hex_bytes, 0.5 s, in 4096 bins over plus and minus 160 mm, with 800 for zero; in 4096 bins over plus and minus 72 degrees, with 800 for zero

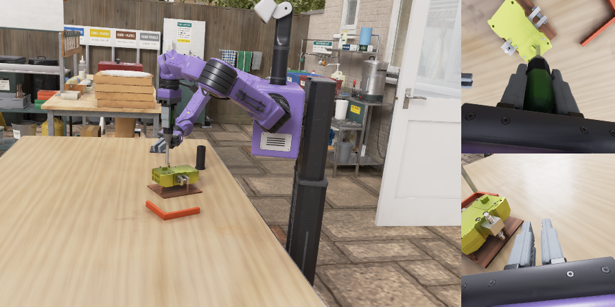R -264 448 1714, -38 29 -88, -92 0 40, 14. L -197 299 1501, 0 100 -1, -32 -1 -95, 33. Base. Camera 1320, 2 25 97, 100 -7 0

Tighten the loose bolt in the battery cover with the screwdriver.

800800800800800800D9166C6C68D2800800800B8C800800800
